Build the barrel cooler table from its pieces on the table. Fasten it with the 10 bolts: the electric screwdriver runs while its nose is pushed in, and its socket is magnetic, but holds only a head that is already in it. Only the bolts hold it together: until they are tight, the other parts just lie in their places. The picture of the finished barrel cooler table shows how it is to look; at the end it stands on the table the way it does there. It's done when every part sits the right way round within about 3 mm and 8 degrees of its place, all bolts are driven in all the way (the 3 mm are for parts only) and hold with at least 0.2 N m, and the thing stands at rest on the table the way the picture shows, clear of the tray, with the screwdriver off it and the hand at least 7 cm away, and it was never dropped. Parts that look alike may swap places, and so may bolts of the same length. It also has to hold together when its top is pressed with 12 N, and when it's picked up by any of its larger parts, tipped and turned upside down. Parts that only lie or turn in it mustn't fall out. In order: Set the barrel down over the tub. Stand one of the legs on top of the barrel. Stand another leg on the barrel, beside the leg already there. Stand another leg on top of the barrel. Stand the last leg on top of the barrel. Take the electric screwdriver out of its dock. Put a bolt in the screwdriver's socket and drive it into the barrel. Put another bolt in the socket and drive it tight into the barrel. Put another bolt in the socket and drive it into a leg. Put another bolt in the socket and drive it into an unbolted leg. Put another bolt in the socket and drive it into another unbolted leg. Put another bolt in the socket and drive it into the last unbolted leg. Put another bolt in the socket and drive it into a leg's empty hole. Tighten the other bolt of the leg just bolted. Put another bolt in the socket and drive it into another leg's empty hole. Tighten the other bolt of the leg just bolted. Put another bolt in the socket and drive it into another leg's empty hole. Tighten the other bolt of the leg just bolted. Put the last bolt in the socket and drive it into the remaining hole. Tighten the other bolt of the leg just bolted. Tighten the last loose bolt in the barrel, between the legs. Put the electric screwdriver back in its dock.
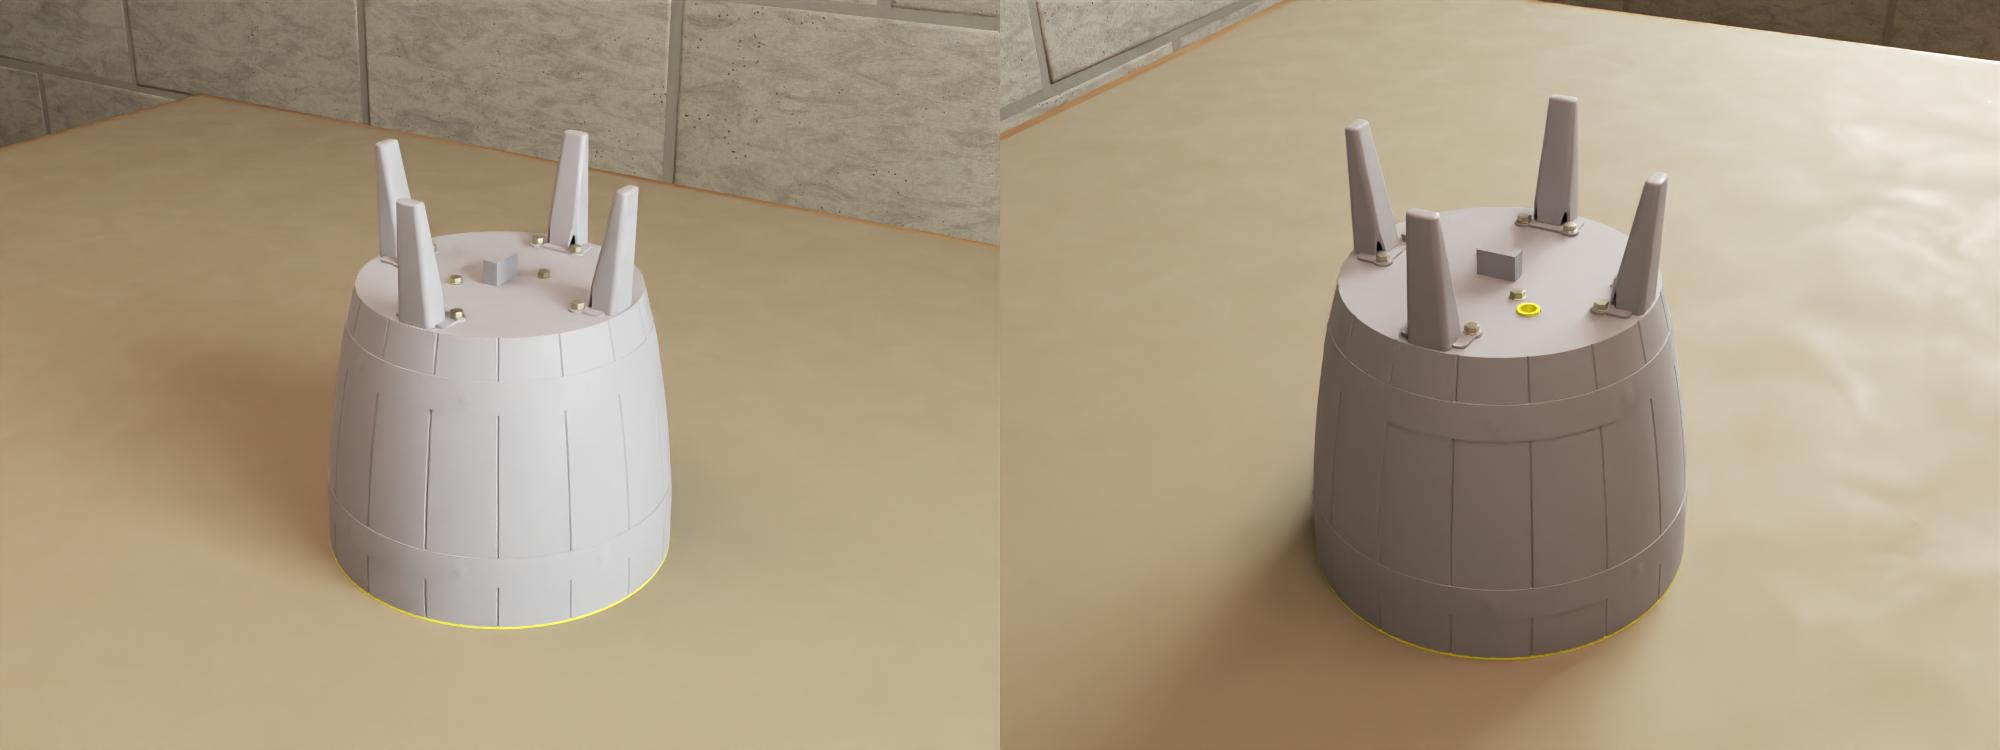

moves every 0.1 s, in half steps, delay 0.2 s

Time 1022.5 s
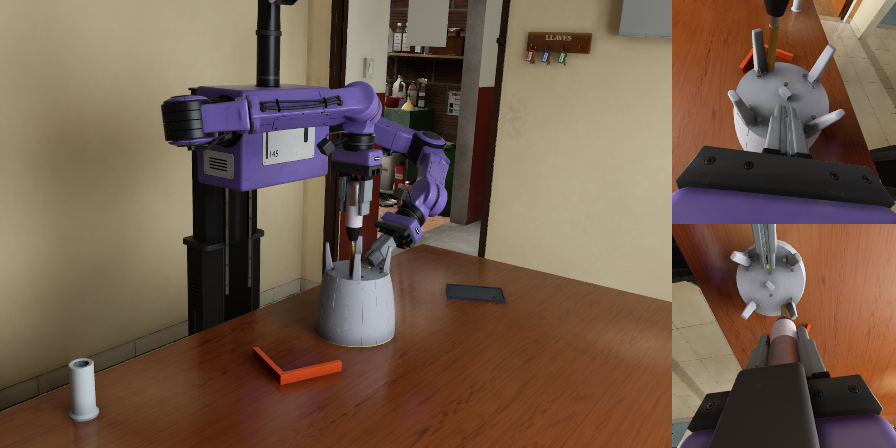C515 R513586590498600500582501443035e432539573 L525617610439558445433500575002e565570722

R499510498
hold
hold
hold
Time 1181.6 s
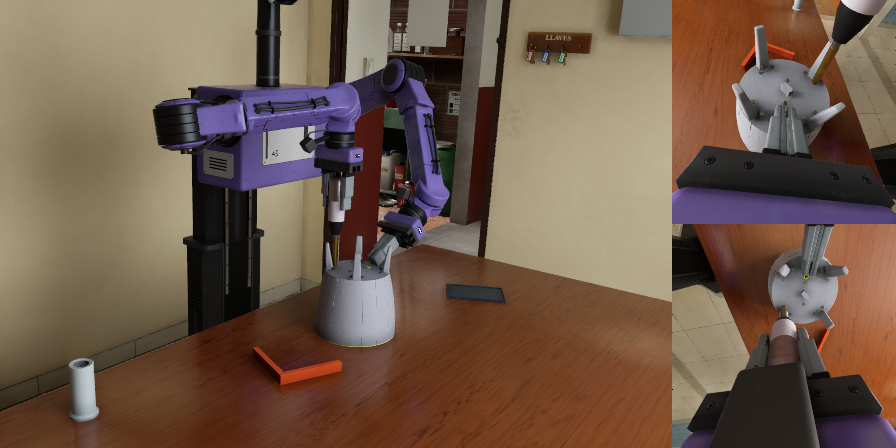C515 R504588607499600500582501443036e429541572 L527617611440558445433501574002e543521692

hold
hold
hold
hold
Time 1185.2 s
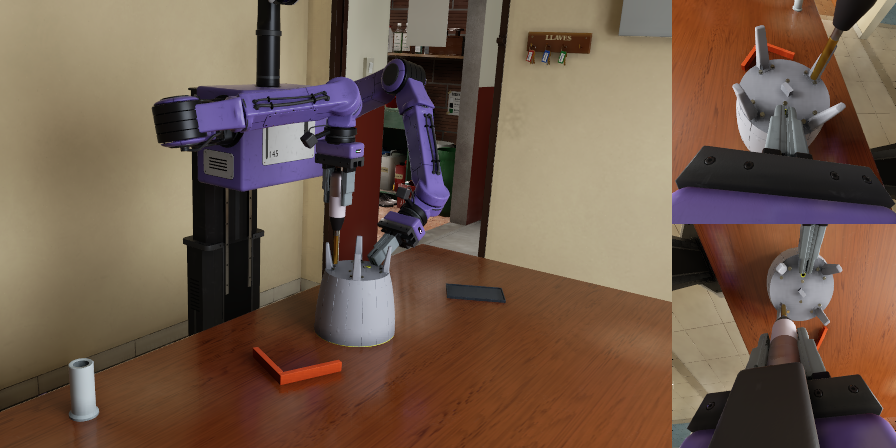C515 R505585604499600501582502443036e428539572 L527617611440558445433501574002e543521692

hold
hold
hold
R502498499
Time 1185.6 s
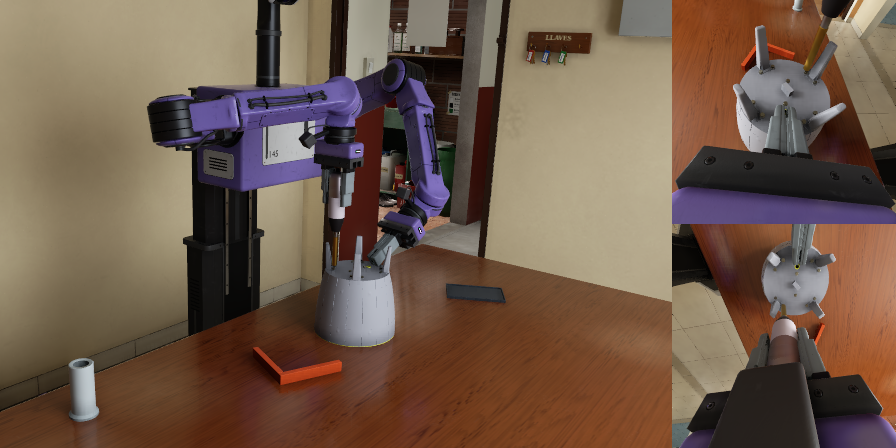C515 R504584600499600501582501443036e426539572 L527617611440558445433501574002e543521692

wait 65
R501500502
R499502502
hold
R498502501
R500502500
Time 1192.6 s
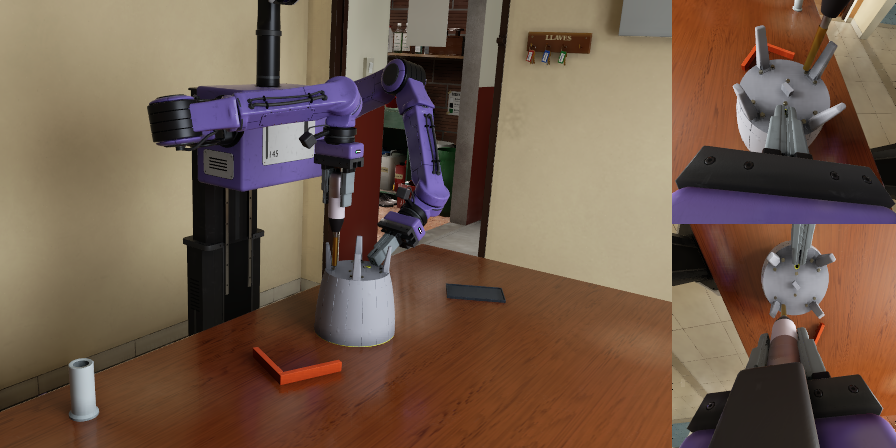C515 R504585600499600501582501443036e426539572 L527617611440558445433501574002e543521692

R500502500
hold
R500500500
hold
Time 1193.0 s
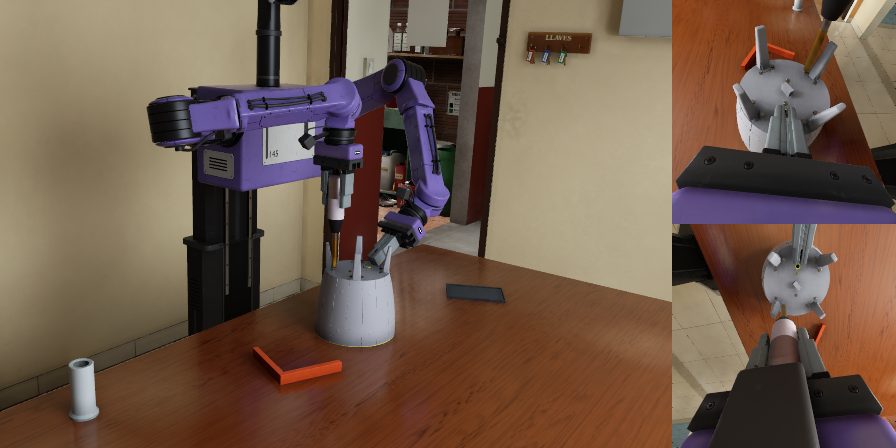C515 R504585600499600501582501443036e426539572 L527617611440558445433501574002e543521692

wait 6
R500500500
R500502500
R500504500
hold
R500502500
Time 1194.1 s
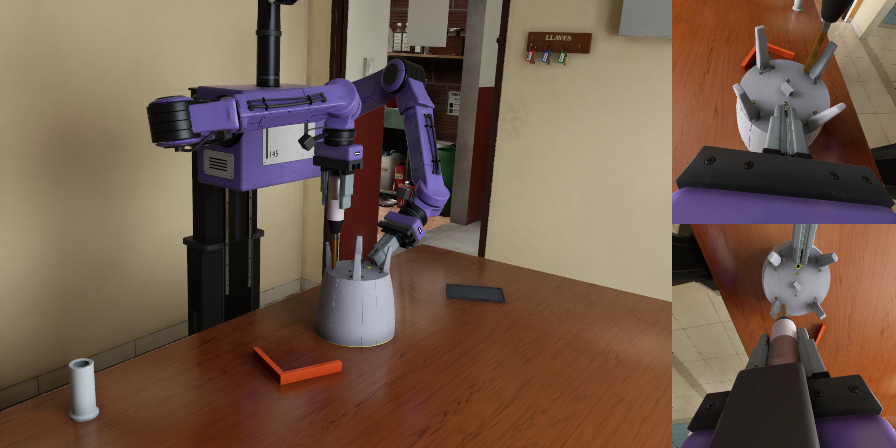C515 R503586601499600501582501443036e426540572 L527617611440558445433501574002e543521692

R500502500
R501502502
hold
hold
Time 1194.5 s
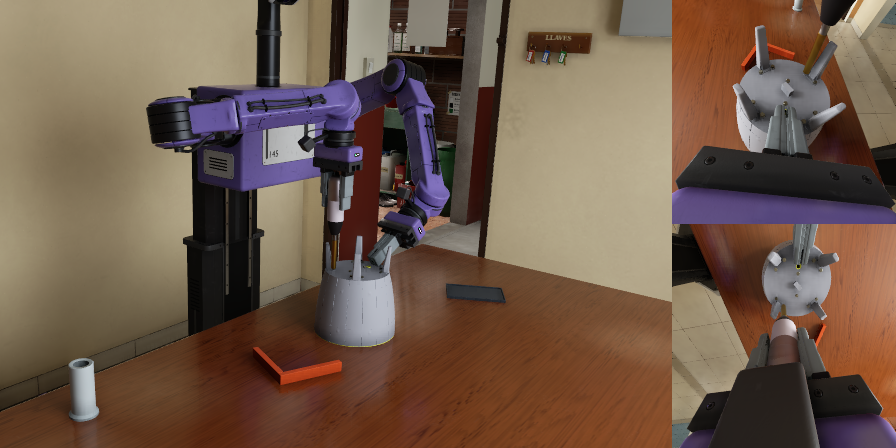C515 R503586601499600501582501443036e425540572 L527617611440558445433501574002e543521692

hold
R500500500
hold
hold
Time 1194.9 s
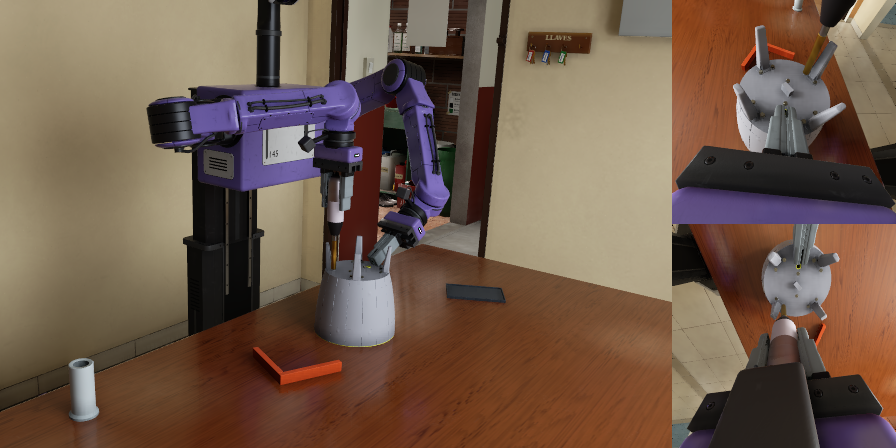C515 R503587601499600500582501443036e426540572 L527617611440558445433501574002e543521692

hold
hold
hold
hold
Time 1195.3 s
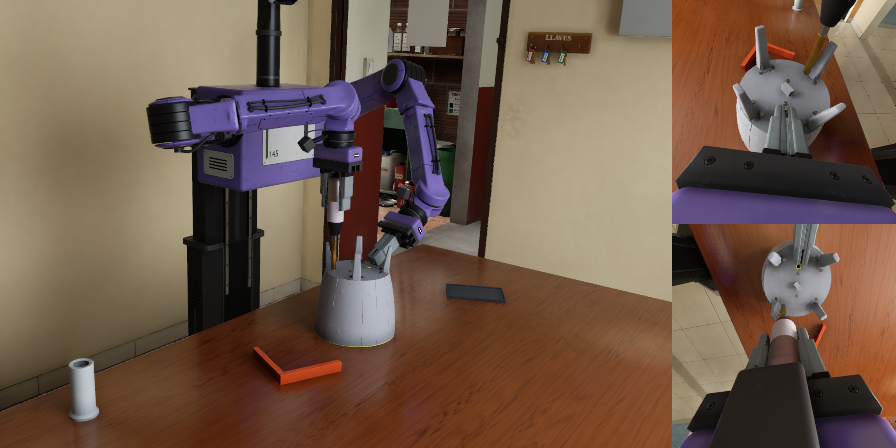C515 R503587601499600500582501443036e426540572 L527617611440558445433501574002e543521692

hold
hold
hold
hold
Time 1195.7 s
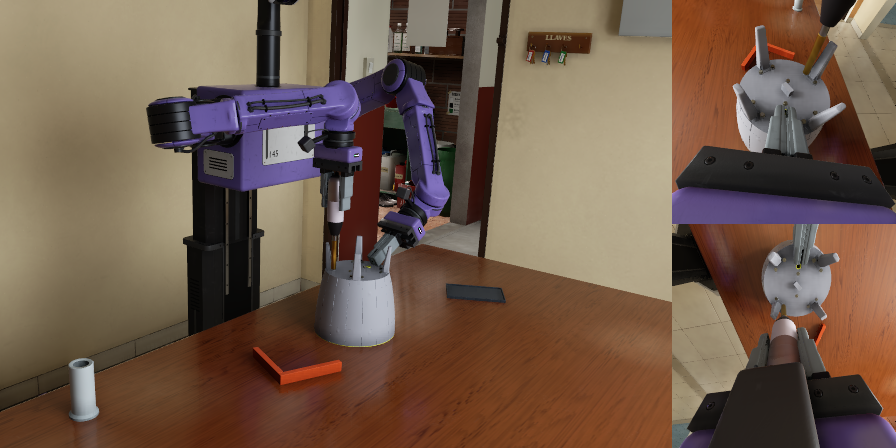C515 R503587601499600500582501443036e425540572 L527617611440558445433501574002e543521692

hold
R502504499
R502506499
R502510499
hold
R500510500
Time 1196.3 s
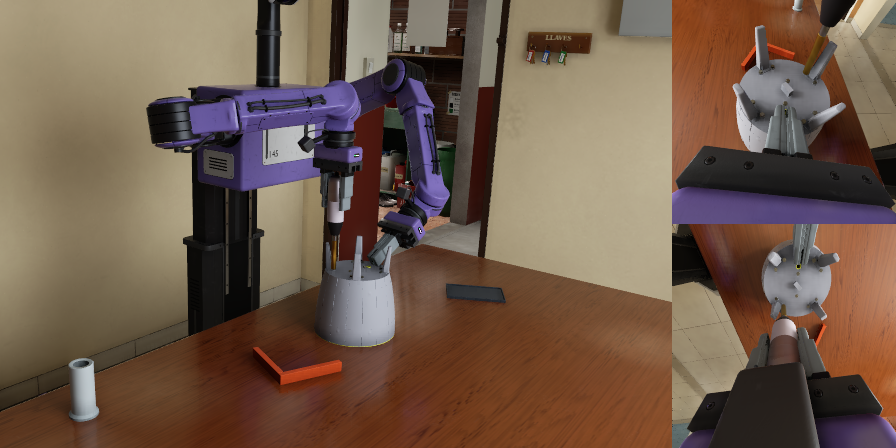C515 R503587601499600500582501443036e426540572 L527617611440558445433501574002e543521692

hold
hold
R502508499
hold
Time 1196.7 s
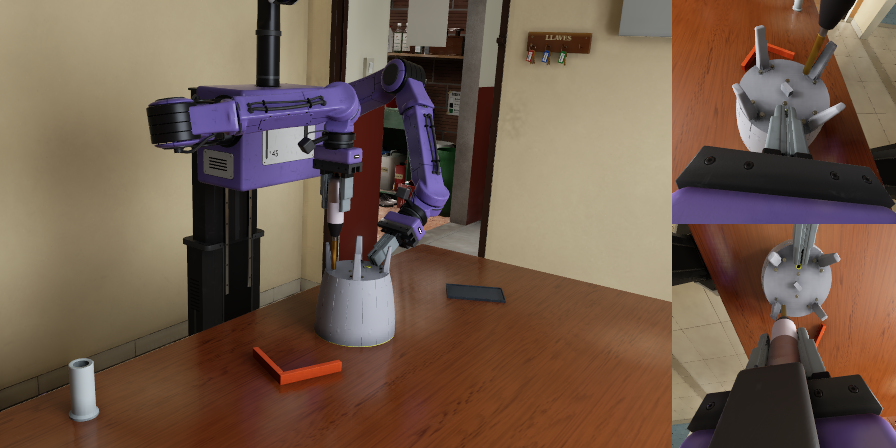C515 R503587601499600500582501443036e425540572 L527617611440558445433501574002e543521692

hold
hold
hold
hold
